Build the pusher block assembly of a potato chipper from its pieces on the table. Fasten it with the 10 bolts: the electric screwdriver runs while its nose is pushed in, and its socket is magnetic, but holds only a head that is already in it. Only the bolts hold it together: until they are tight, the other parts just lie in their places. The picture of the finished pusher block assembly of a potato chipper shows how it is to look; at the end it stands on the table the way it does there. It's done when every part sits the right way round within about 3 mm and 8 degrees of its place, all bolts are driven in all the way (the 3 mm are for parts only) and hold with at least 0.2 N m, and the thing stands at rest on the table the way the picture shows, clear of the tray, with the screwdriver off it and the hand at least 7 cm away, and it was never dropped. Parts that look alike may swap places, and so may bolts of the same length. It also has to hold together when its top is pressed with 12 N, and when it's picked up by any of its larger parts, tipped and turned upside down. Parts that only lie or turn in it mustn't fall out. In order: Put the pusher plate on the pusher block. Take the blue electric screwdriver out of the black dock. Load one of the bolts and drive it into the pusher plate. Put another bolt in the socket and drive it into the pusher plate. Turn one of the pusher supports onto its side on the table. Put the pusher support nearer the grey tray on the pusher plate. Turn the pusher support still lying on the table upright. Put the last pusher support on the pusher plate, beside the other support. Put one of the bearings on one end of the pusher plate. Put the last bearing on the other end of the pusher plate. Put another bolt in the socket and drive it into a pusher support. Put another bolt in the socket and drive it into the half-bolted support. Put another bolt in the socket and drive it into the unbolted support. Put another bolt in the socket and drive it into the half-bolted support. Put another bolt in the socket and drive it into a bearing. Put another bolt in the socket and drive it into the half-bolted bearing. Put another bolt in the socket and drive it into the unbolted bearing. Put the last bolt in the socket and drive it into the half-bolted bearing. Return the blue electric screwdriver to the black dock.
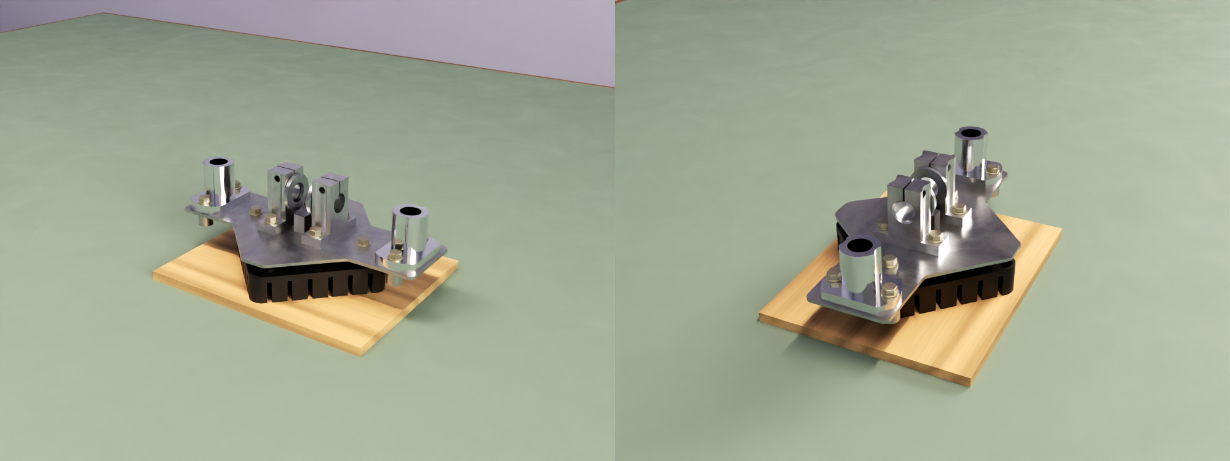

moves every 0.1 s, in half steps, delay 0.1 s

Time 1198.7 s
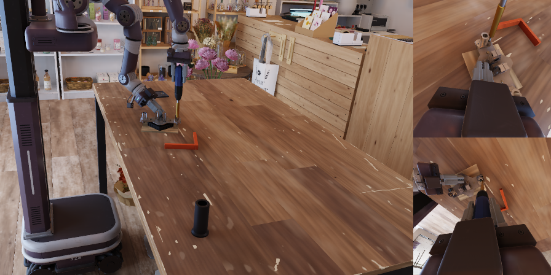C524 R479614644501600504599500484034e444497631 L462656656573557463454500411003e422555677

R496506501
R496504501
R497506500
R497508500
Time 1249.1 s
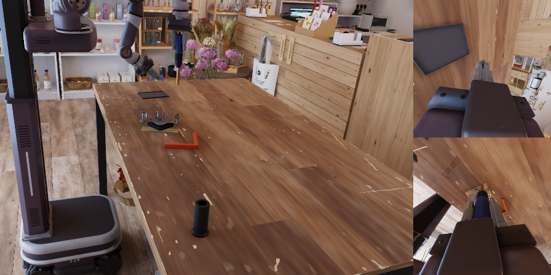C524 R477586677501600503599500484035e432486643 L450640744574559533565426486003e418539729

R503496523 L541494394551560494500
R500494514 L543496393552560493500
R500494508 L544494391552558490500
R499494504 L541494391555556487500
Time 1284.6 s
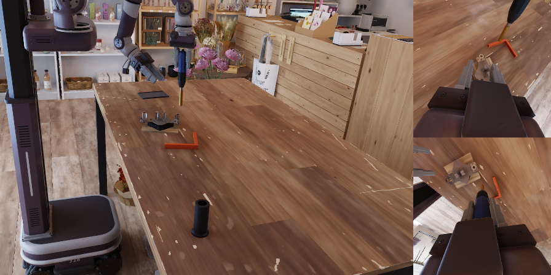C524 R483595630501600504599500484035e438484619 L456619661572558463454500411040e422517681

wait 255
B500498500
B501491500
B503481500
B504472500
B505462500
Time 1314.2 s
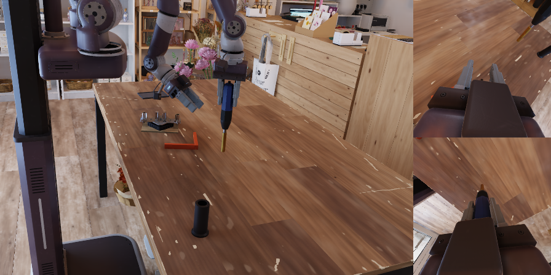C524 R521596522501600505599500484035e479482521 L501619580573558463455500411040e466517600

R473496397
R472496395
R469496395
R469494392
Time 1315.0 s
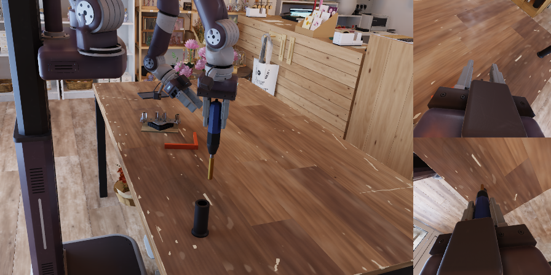C524 R510596478501600505599500484035e473484497 L501619580573558463455500411040e466517600

R483514441
R489516463
R493514484
R496510499
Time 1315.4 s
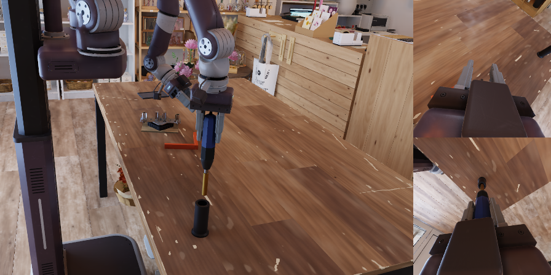C524 R508600466501600505599500484035e473488491 L501619580573558463455500411040e466517600

hold
hold
hold
hold
hold
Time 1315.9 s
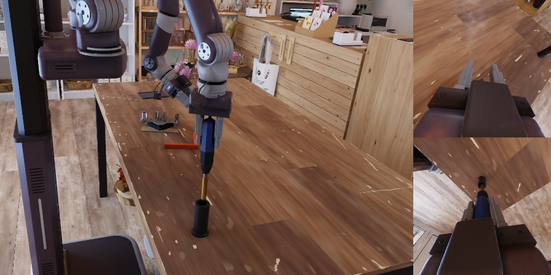C524 R508601466501600504599500484035e474489491 L501619580573558463455500411040e466517600

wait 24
R497496500
R497502500
R497510500
R494524500
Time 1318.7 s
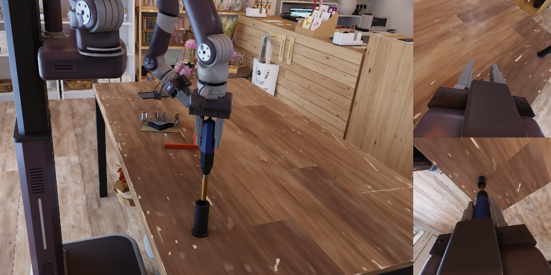C524 R508603466501600504599500484035e474490490 L501619580573558463455500411040e466517600

R494536500
R496548499
R496554499
R493556499
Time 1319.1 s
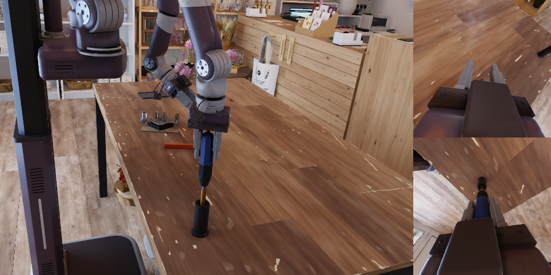C524 R507613465501600505599500484035e478497487 L501619580573558463455500411040e466517600

R494550500
R496542501
R499532501
R501520501
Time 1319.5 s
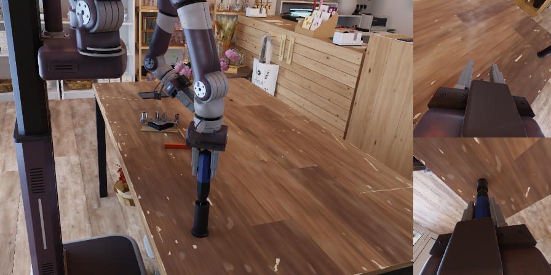C524 R507624465501600504599500484035e480505484 L501619580573558463455500411040e466517600

R500512503
R499512501
R499514501
hold
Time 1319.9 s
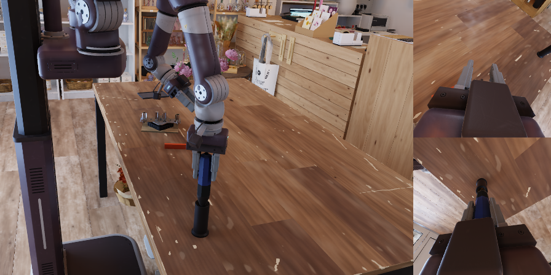C524 R507624465501600504599500484035e481506484 L500619580573558463455500411040e466517600

hold
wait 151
R497514503
hold
hold
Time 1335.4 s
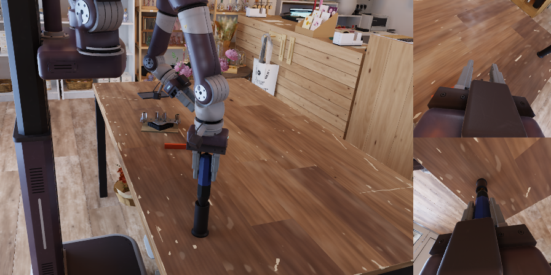C524 R507624465501600504599500484035e481506484 L501619580573558463455500411040e466517600

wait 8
R497512503
R496510504
R496506504
R496504504
R496498504
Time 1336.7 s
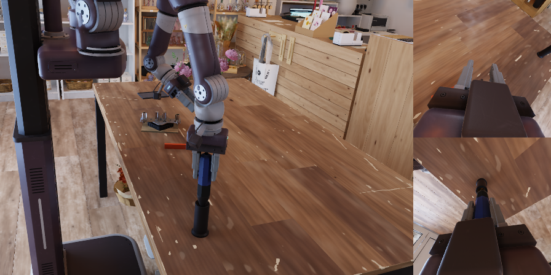C524 R507624465501600504599500484035e481506485 L501619580573558463455500411040e466517600

R496496504
R496494504
R496492504
hold
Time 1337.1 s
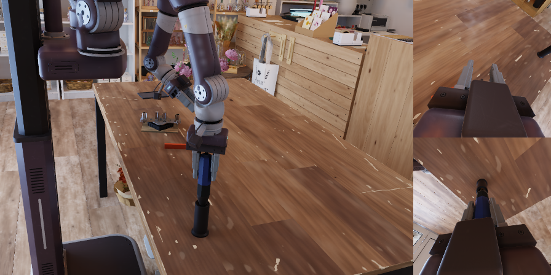C524 R507624466501600504599500484035e480505485 L501619580573558463455500411040e466517600

hold
hold
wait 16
R497494503
hold
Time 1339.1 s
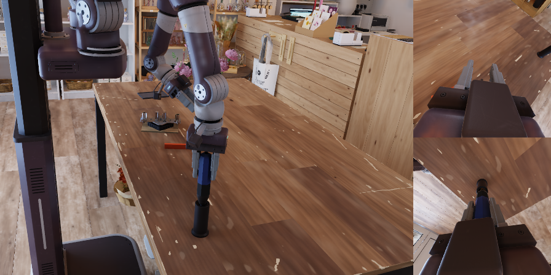C524 R507624466501600504599500484035e480505485 L501619580573558463455500411040e466517600

R497496503
R497500503
R497502503
R497502503
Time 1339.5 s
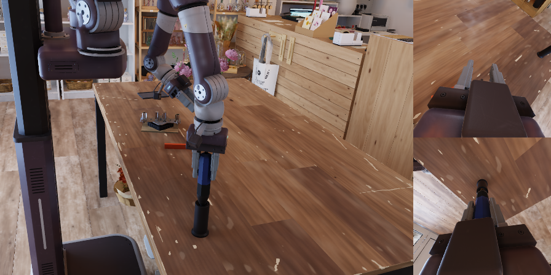C524 R507625466501600504599500484035e481506485 L501619580573558463455500411040e466517600

R497500503
R497500503
R497502503
R497502500
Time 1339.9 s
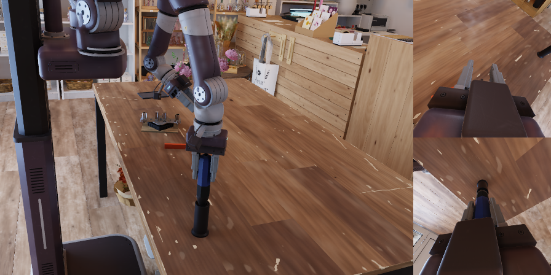C524 R507626466501600504599500484035e481507485 L501619580573558463455500411040e466517600

R499502499
R499502499
R497502500
R497496500500500500500
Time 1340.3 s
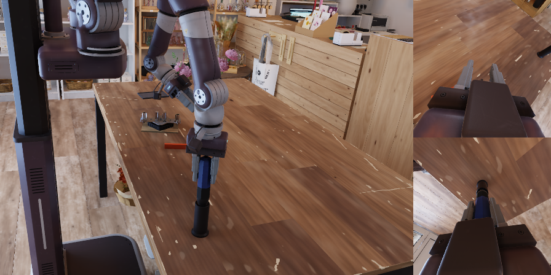C524 R507627466501600505599500484035e481508484 L501619580573558463455500411040e466517600

hold
hold
hold
hold
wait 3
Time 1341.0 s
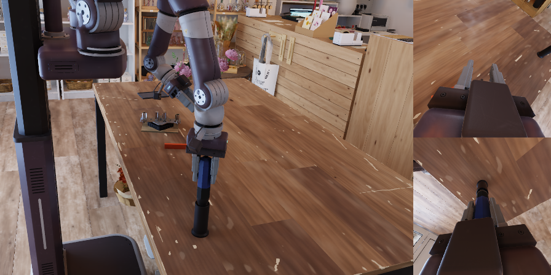C524 R507627466501600505599500484035e481508484 L501619580573558463455500411040e466517600

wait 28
R497498503499500499521
hold
hold
R497498500
hold
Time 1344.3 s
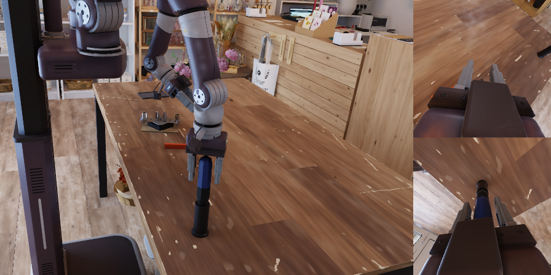C524 R507627466501600505599500484056e481508484 L501619580573558463455500411040e466517600

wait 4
R499492501
R497482503
R497464503
R496446501
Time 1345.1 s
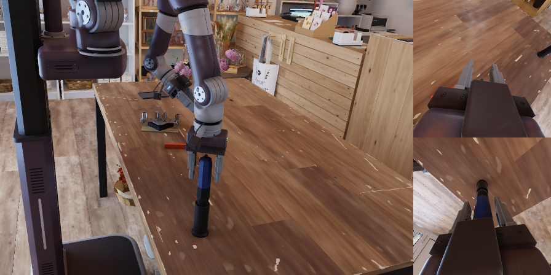C524 R507623466501600505599499484056e480504485 L501619580573558463455500411040e466517600

R494432500
R497424500
R497428500
R497432500
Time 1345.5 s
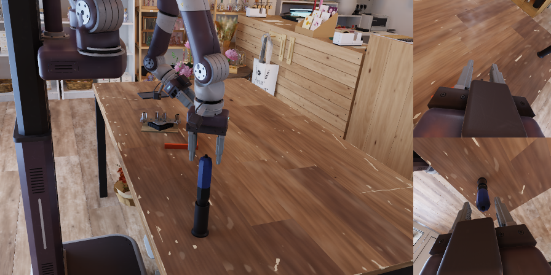C524 R507609466502600504599499484056e476493489 L501619580573558463455500411040e466517600

R496448501
R497464500
R499480501
hold
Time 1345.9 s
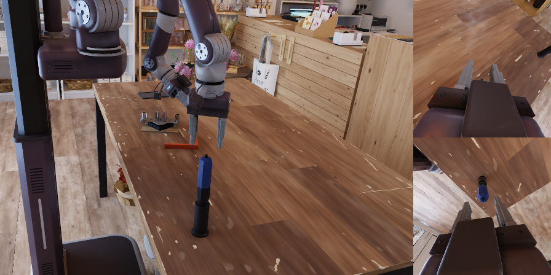C524 R507601466501600504599499484056e473488491 L501619580573558463455500411040e466517600

hold
hold
hold
hold
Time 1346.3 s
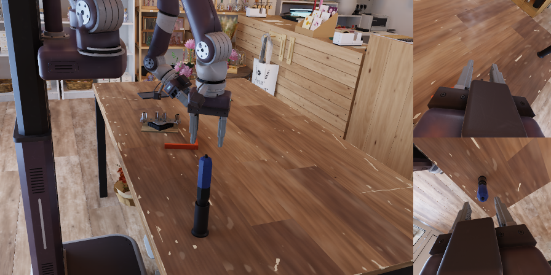C524 R507601466501600505599500484056e473488491 L501619580573558463455500411040e466517600

hold
hold
hold
hold
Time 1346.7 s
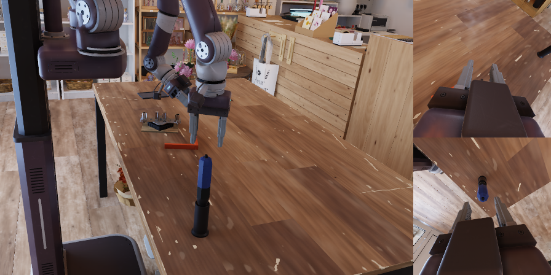C524 R507601466501600505599500484056e473488491 L501619580573558463455500411040e466517600

done
